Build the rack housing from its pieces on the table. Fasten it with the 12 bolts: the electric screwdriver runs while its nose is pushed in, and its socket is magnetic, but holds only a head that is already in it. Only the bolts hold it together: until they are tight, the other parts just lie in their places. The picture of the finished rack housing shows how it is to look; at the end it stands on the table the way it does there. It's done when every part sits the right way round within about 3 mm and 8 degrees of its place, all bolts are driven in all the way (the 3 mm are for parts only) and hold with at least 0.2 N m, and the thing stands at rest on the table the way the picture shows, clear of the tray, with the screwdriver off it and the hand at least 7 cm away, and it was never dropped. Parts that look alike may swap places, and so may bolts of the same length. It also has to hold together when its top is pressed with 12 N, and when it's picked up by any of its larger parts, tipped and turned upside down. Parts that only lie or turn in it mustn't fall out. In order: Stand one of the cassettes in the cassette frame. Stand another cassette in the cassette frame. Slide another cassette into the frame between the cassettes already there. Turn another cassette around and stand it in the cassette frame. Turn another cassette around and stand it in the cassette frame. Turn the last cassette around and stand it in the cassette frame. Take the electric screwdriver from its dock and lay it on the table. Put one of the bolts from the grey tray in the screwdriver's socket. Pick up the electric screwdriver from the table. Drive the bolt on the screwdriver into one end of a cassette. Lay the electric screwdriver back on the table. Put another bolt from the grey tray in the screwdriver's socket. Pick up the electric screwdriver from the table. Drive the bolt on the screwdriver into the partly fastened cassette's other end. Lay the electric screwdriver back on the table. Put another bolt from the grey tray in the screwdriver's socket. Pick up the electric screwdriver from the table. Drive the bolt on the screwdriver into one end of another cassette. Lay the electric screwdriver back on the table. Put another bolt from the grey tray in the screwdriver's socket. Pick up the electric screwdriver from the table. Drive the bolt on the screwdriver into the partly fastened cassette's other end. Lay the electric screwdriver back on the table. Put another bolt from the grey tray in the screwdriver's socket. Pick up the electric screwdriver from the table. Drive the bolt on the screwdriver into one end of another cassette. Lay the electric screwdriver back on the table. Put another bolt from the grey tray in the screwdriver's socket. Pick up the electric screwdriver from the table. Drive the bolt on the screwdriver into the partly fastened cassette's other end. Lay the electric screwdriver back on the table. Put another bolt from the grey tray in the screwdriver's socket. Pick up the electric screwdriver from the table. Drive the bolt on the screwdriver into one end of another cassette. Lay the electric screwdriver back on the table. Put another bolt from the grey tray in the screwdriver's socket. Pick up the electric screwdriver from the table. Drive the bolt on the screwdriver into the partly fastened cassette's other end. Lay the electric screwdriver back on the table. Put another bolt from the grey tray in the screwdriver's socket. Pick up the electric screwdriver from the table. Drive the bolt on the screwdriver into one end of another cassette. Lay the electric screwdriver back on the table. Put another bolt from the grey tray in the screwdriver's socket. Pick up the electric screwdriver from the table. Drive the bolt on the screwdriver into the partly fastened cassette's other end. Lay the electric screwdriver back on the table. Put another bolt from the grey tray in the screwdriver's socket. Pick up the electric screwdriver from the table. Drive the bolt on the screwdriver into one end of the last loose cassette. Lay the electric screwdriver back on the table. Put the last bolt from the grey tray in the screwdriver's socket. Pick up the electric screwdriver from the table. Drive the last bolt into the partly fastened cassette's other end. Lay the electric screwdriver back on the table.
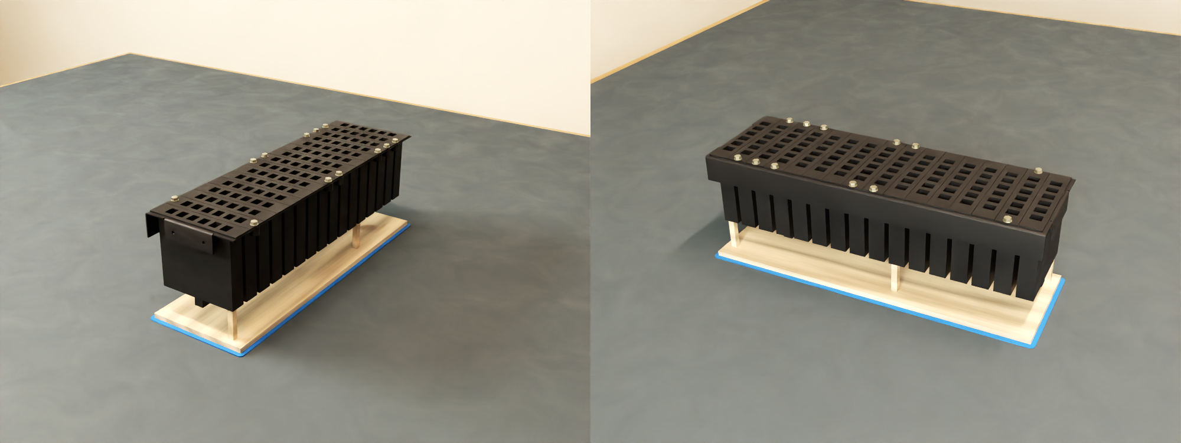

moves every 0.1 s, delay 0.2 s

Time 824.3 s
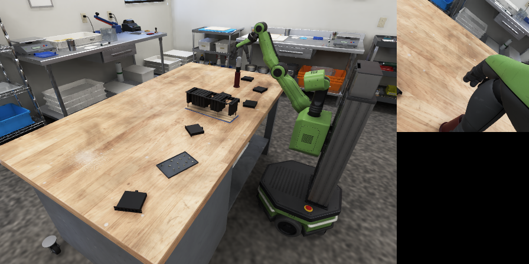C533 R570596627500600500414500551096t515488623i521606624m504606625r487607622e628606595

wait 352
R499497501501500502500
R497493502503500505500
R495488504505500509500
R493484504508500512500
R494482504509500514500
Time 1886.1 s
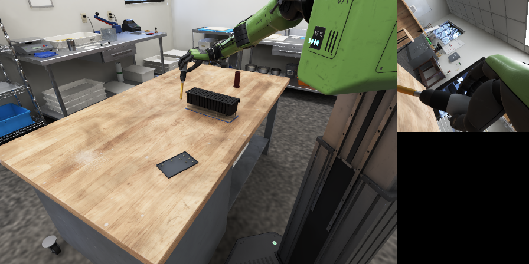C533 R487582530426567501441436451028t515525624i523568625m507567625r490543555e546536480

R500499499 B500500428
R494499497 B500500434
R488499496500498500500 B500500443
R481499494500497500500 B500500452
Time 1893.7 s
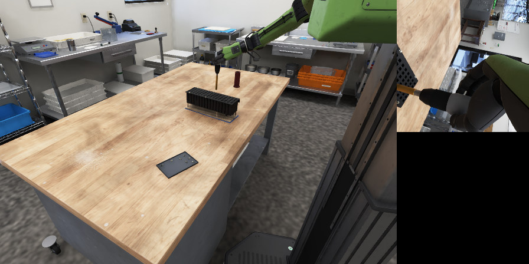C533 R526578550440548564427501431028t516525624i524569625m506567625r490543555e602512486

R501502499500501499500m499492497
hold
hold
Rt500520495
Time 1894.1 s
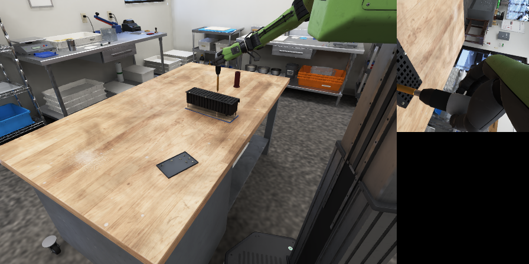C533 R526580550442550565427503432028t516525624i524569625m506567625r490543555e602511486

hold
hold
hold
hold
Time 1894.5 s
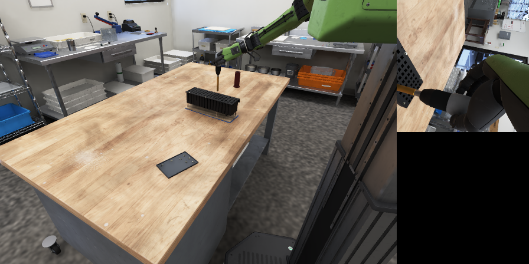C533 R526580550443550565426503432028t515525624i524568625m506567625r490543555e602511486

hold
hold
hold
hold
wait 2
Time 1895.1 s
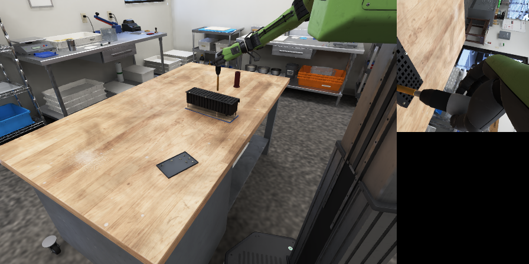C533 R527580550443550565426503432028t515525624i524568625m506567625r490543555e602511486

R499499499
R497500497
R496500496m500493498
hold
R499499498t501520494
hold
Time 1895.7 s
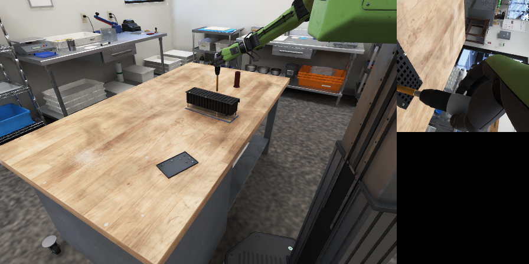C533 R525580549443550565426503432028t515525624i524568625m506567625r490543555e602511486

Rm500492497
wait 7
R499500499
R498501499500501500500
R498502499500502500500
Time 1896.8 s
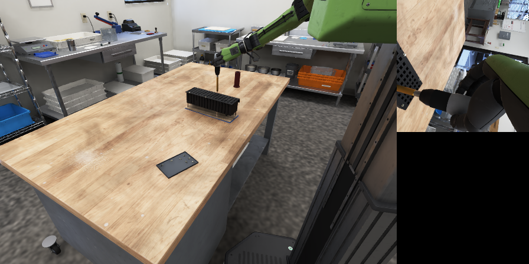C533 R525580549443550565427503432028t515525624i524568625m507567625r490543555e602511486

R498503499500502500500
Rt502520494
R500500499500501500500
hold
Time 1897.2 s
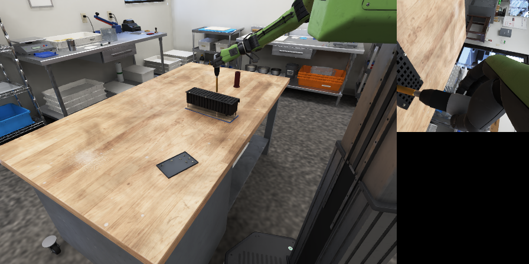C533 R525581549444550566425503434028t515525624i524568625m507567625r490543555e602512486

hold
R500499499
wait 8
Rt502522493i498488497m499491497
R503499501499500502500t504532488i498483495m499486494
R506499502498500504500t504534487i497482495m499485494
R506500502499500504500t504535486i497481494m499484493
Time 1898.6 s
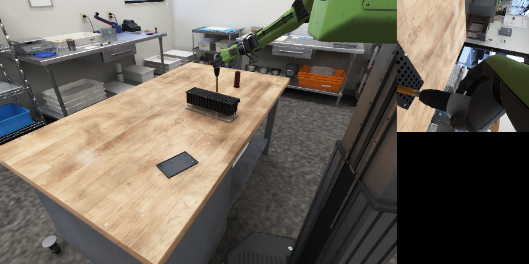C533 R525582549445551566425503434028t515525624i524568625m506567625r490543555e603513486

R503501500m499484494
R500501499500501501500
R499501499
R499502499500502500500
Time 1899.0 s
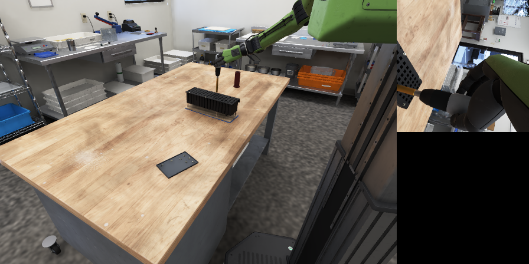C533 R527582550442549565425499434027t515526624i523568625m506567625r490543555e602515485

R500503499
hold
R501503500500501500500
R500503500
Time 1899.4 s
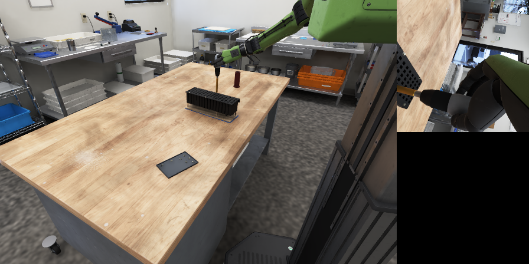C533 R526582549443549566424499436027t514526624i523568625m505567625r490543555e602516484

hold
R501503500
hold
R501503500500501499500
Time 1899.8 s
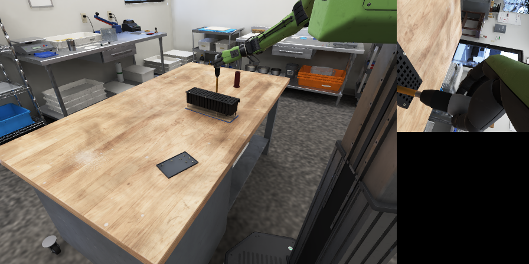C533 R526583549443549567423499436027t514526624i523568625m505567625r490543555e602516484

R501503501t506535486
R501503500499501500500
R501503500
hold
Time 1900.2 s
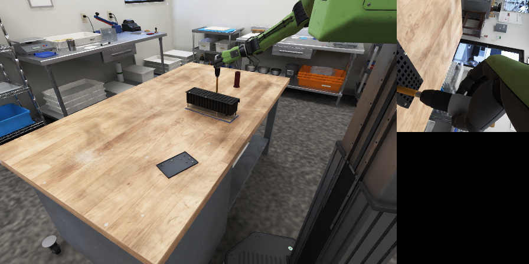C533 R526583549444549567423499436027t514526624i523568625m505567625r490543555e602516484

R501503500t507535486
R501504500500501500500
hold
hold
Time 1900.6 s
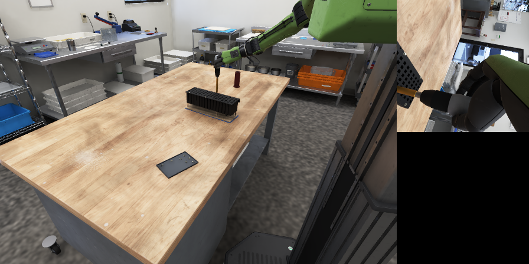C533 R526583549444549567423498437027t513526624i523568625m505567625r490543555e602517484

R502503500
R502504500
R501504500500501499500
hold
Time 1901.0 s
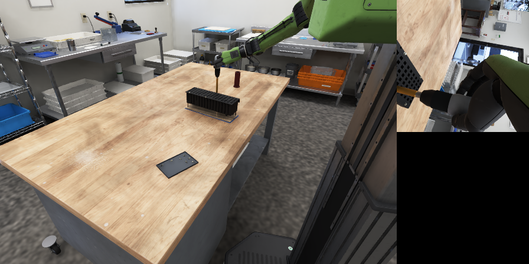C533 R526583549444548567422498437027t513526624i523568625m505567625r490543555e602517484

hold
Rt508535486
R502504500
R502505500499501500500
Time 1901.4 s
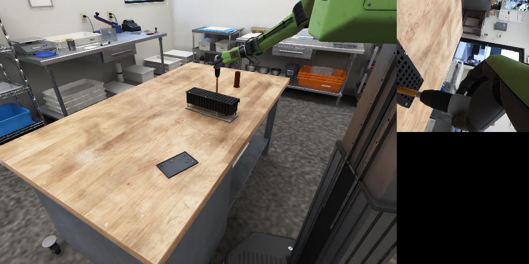C533 R526584549445549568422499437027t514526624i523568625m505567625r490543555e602517484

hold
hold
hold
hold
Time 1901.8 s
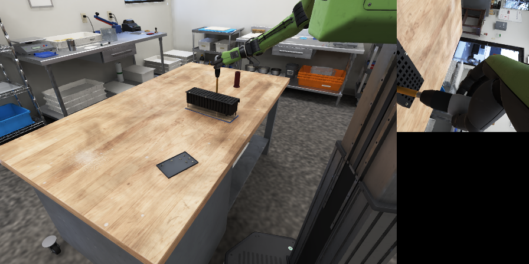C533 R526584549445549568422499438027t514526624i523568625m505567625r490543555e602517484

R501504500500501499500
hold
hold
R502504500499501500500
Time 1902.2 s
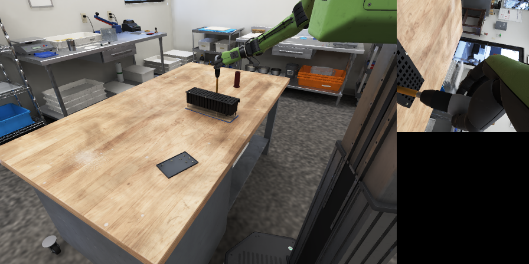C533 R526584549445549568422499438027t514526624i523568625m505567625r490543555e602517484

hold
hold
hold
hold
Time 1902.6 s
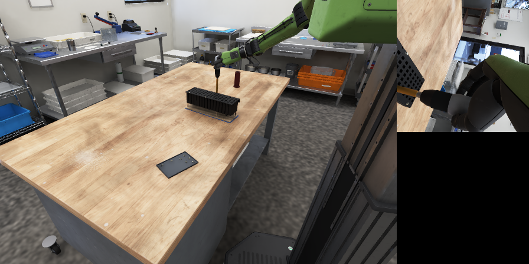C533 R526584549445549568421499438027t514526624i523568625m505567625r490543555e602518484

hold
Rt510536485i498483495
Rt510537485
hold
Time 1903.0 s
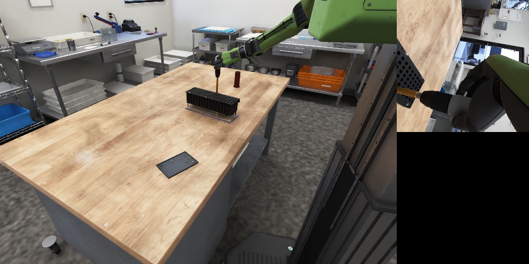C533 R526584549445549568422499438027t513524625i523567624m505566625r490543555e602517484

hold
R501502500
R501500500500499500500
R501499500
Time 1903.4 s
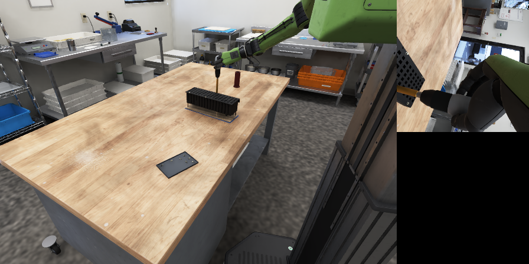C533 R526584549446549568421499438027t514525624i523567625m505566625r490543556e602517484

R501499500499498500500
R501498500
R501498500500499500500
R501496500500499500500t507536485m500484493
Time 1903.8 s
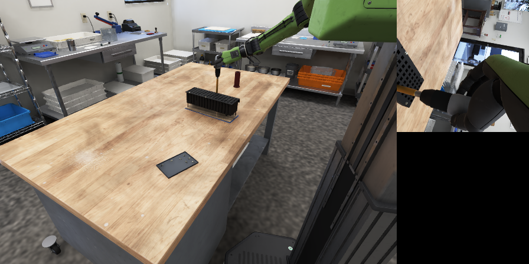C533 R526583550444549567423499437027t515525624i523568625m505566625r490543556e602516484

R500495499500498500500i498481494
R499493499500498500500
R498492499500497501500
R499493499499497501500m500486494
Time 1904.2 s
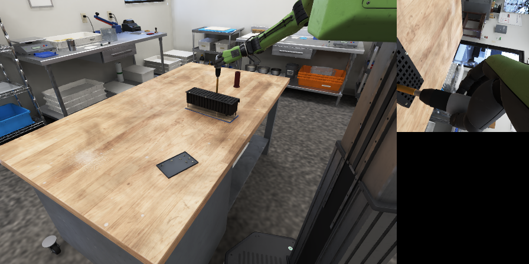C533 R527583550443549566424499435027t516526624i524568625m506567625r490543555e602515484

R500492500499497500500t502535486
R500491500500497500500
R500491500500497500500t501535486
R501492499500497500500
